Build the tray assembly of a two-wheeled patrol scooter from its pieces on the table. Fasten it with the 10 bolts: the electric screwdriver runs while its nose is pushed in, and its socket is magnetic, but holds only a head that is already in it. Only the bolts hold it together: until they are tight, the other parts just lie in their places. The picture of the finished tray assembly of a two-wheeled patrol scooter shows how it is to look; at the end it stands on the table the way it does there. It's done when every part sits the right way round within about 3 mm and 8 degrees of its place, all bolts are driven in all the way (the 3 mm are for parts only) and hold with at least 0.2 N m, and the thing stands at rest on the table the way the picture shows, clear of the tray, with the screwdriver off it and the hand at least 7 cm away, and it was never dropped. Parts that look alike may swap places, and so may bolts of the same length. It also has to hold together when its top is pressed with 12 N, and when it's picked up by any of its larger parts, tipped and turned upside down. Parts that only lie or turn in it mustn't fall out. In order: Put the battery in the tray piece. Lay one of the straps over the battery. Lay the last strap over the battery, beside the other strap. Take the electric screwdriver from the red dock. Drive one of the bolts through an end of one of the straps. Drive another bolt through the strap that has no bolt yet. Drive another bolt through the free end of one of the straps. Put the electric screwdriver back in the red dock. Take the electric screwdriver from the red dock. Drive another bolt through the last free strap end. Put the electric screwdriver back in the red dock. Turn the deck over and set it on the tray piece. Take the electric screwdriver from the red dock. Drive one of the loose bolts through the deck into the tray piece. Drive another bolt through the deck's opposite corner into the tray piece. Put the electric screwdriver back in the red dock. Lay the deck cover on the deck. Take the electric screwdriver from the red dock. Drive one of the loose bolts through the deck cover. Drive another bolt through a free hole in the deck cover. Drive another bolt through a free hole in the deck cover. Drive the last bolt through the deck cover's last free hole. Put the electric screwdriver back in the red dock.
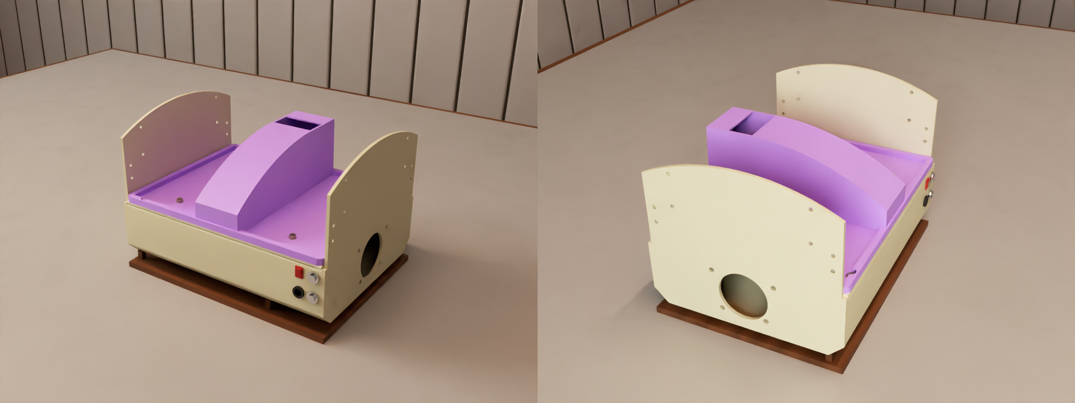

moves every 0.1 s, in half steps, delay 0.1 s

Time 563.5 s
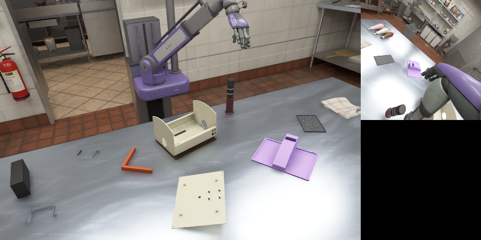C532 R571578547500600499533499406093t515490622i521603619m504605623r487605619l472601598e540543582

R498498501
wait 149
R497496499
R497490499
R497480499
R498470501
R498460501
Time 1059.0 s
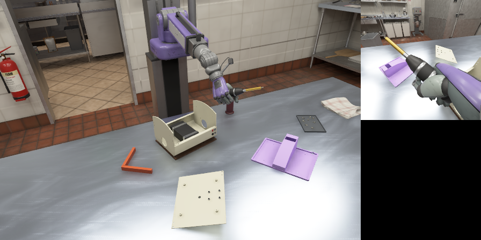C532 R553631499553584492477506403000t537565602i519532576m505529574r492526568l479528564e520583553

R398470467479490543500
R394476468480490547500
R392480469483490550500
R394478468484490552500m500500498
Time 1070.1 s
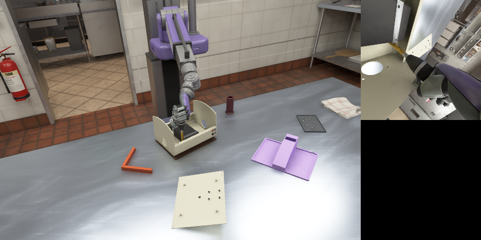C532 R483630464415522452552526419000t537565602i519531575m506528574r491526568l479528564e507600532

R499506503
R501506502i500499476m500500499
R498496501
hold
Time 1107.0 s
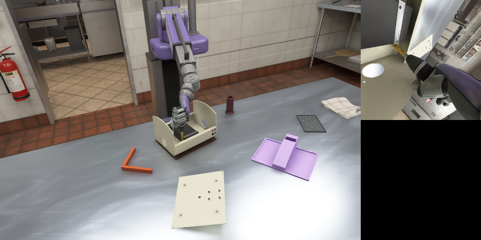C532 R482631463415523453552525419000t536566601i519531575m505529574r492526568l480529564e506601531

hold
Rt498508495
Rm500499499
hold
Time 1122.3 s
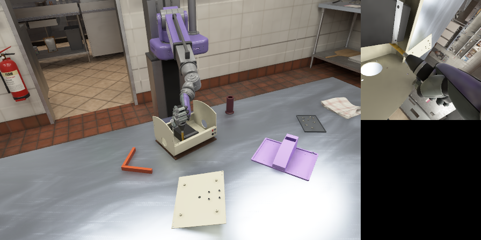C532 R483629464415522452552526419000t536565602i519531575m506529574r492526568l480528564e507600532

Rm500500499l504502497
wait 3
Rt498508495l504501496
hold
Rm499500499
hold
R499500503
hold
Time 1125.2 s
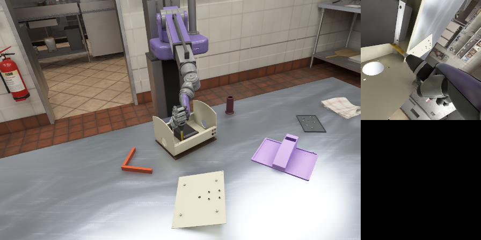C532 R482630464415522452552526419000t537565602i519531575m505529574r492526568l480529564e506600532

hold
hold
R498498501m501500499
hold
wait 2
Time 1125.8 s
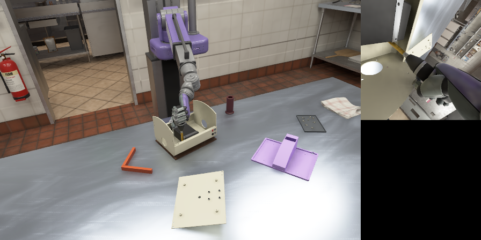C532 R482629463415522452552526419000t537565602i519531575m506529574r492526568l480529564e506600531

Rm500499499l504501495
Rr500502485
hold
R501498502
R501500502
R499502503t496509495
R499502503
hold
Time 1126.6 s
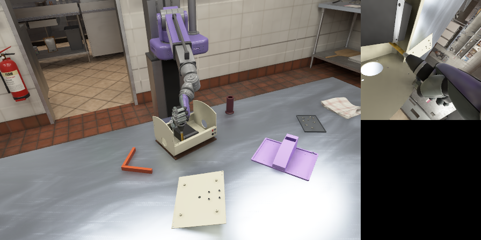C532 R482630463415522452552526419000t537565603i519531575m506529574r492526568l480528564e506600531

R499500503
Rt497509494
Rm500500499
hold
hold
hold
Rl504501496
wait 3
Rm499501499
hold
R500498500i501499476
R500496500
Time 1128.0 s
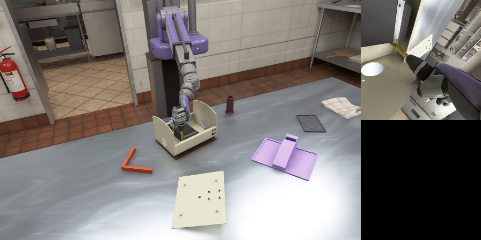C532 R482630463415523453552526419000t536565602i519531575m505529574r492526568l480528564e506600531

R498492501m501500499
R498488501
R496484501
R496480499t498509494
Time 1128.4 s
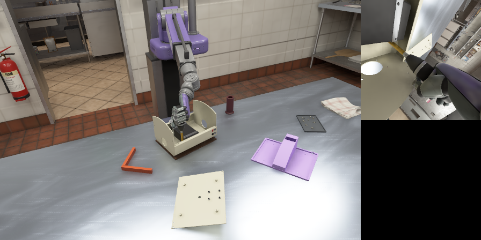C532 R482629463415522452552526419000t537565602i519531575m506529574r492526568l480528564e506599531

R493478498
R490476497
R490480497m500499499
R493486498r500503486
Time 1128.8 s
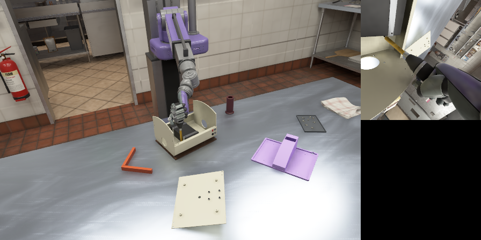C532 R481625462415522452552526419000t537565602i519531575m506529574r492526568l480528564e505596530

R496492499
hold
Rt497508495
R499496503
hold
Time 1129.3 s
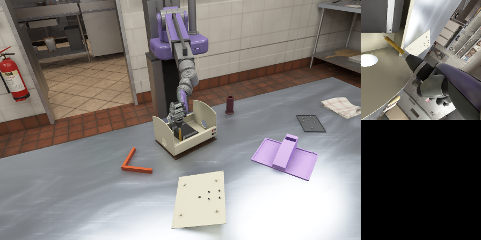C532 R480624461415522452552526419000t537565602i519531575m506529574r492526568l480528564e505595530

hold
hold
Ri500499477
hold
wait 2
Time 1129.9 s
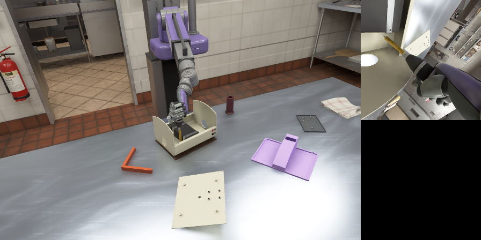C532 R480624461415522452552526419000t537565602i519531575m506529574r492526568l480528564e505595530

hold
hold
Rm500500499
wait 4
Rt496509495
hold
hold
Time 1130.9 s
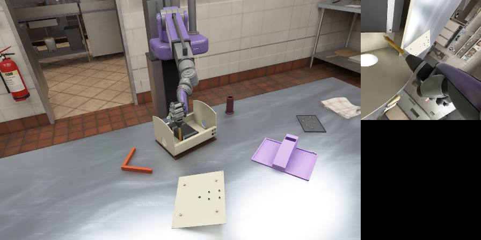C532 R480624461415522452552526419000t537565602i519531575m506529574r492526568l480528564e505595530

Rm500501498r499502485
hold
hold
hold
Rm500500499
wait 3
Rr500503485
hold
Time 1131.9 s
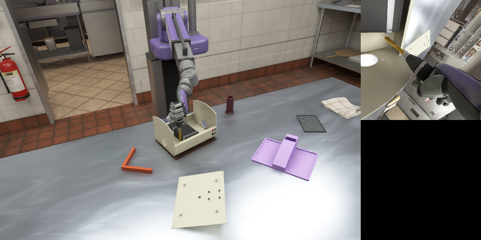C532 R480624461415522452552526419000t537565602i519531575m505529574r492526568l480528564e505595530

Rm500499499
Rt497509495
hold
hold
hold
hold
hold
Rt498509494
hold
Rm500500499
Rt497509494
hold
Rl504502496
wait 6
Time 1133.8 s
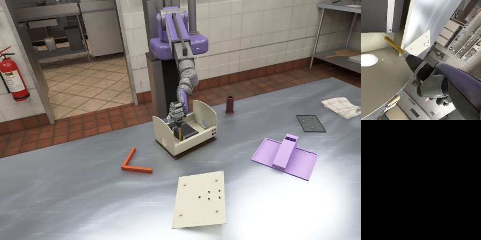C532 R480624461415522452552526419000t537565602i519531575m505529574r492526568l480529565e505595530

Rl504501495
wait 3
Rm500501499
hold
hold
Rm500500499
hold
hold
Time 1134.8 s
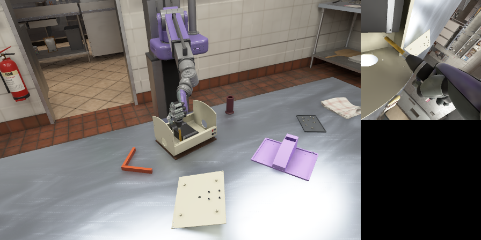C532 R480624461415522452552526419000t537565602i519531575m505529574r492526568l480529564e505595530

Rl504500496
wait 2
Rm500499499
hold
Rt496509495
hold
Rr500502485
R501500504
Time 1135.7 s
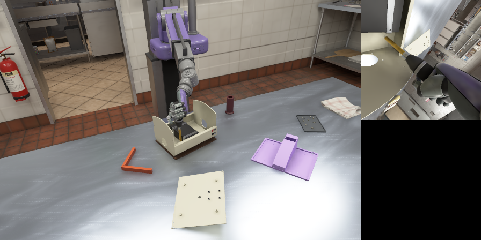C532 R480624461415522452552526419000t537565602i519531575m505529574r492526568l480528564e505595530

R501502504l504501496
R502504506
R502506506m500500499
R504508507
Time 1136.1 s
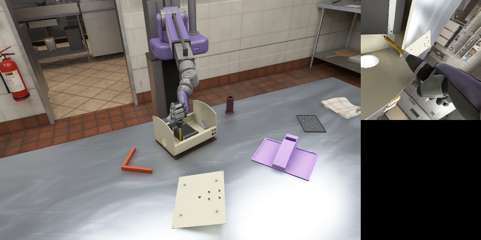C532 R481625462415522452552526419000t537565602i519531575m505529574r492526568l480528564e505596531

R504508507t497509494
R504508507
R504506505
R504506505l504502496
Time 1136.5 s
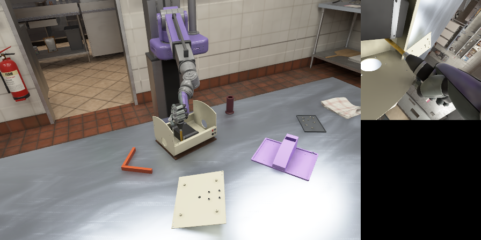C532 R482627463415522452552526419000t537565602i519531575m505529574r492526568l480528564e506598531

R501506504
R501506504
R501506502
R501506502l504501495
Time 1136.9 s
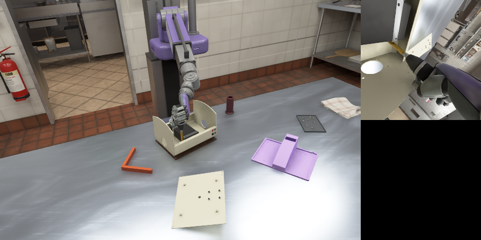C532 R482629463415522452552526419000t537565602i519531575m505529574r492526568l480529565e506600532

R499506503i501499477
R499506503m500501499
R499504503
R499504503t498508495
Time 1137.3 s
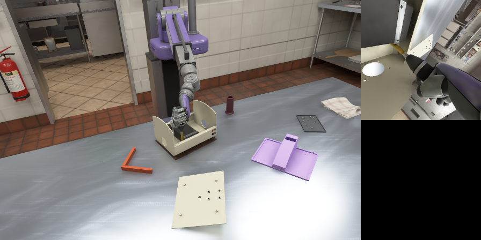C532 R482631463415522452552526419000t537565602i519531575m505529574r492526568l480529564e506601532

R498502501
R498502501
R501496502r500503485
R501496502m501500499
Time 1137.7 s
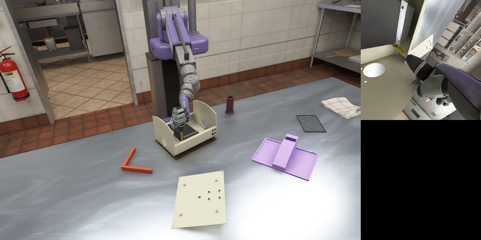C532 R482631463415523453552526419000t537565602i519531575m505529574r492526568l480529564e506601531

hold
Rm500499499
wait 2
Rt497508495
hold
Ri500499477
hold
R499496503
R499494503
R500494500m500500499
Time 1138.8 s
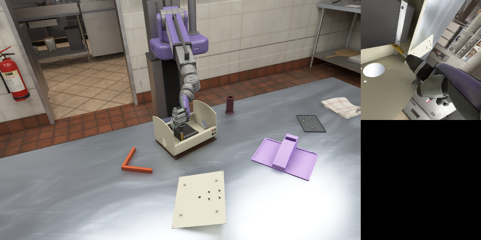C532 R482631463415522452552526419000t537565602i519531575m506529574r492526568l480529564e506601532

hold
R500498500
R500498500
Rt496508495
hold
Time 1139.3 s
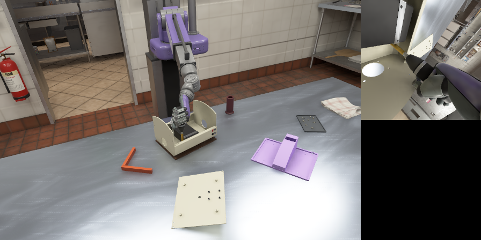C532 R483631463415522452552526419000t537565602i519531575m506529574r492526568l480529564e506601531

hold
hold
Rl504501496
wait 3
R499500503
R499502503
Rr499502485
R501502502
